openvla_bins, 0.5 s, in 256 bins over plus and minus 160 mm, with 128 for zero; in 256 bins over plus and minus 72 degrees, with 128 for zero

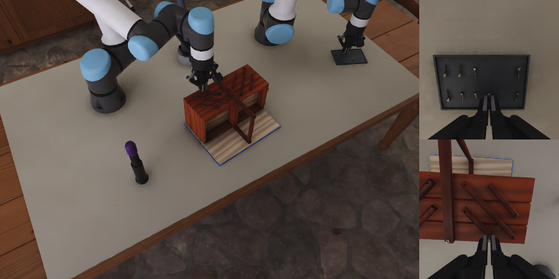R -25 -200 1221, 0 55 84, -78 52 -35, 4. L 645 -430 1591, -1 55 84, -100 7 -5, 3. Camera 1119, 0 -55 -83

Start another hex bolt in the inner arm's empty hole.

128 130 132 128 80 56 0 128 128 128 128 128 128 11
